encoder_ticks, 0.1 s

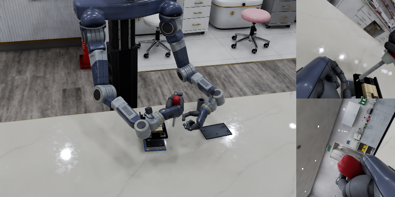R joints 1 46 -27 40 126 -90 3, 496 67 296, -73 58 35, 63 78 2, 0, tips 35 63 103, 19 35 71, 6 36 68, -9 32 63, -22 31 60. L joints 47 24 -44 71 84 -76 12, 493 101 115, -31 -92 -23, -92 23 32, 5, tips 18 -32 106, 18 -62 108, 7 -44 74, -10 -41 66, -21 -39 60. Torso joints 591. Base. Camera 1620 -558 1149, -76 32 -57, 38 93 2
2065,2569,1740,2498,3487,1026,2086,0,35,63,103,19,35,71,6,36,68,-9,32,63,-22,31,60,2578,2324,1544,2857,3004,1180,2181,5,18,-32,106,18,-62,108,7,-44,74,-10,-41,66,-21,-39,60,591,0,0,2048

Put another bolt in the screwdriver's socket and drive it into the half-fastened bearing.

2113,2525,1689,2640,3447,1024,2081,0,34,65,102,22,46,55,6,45,56,-11,44,55,-22,42,48,2597,2340,1516,2894,2993,1162,2064,5,18,-32,106,18,-62,108,7,-44,74,-10,-41,66,-22,-39,60,591,0,0,2048
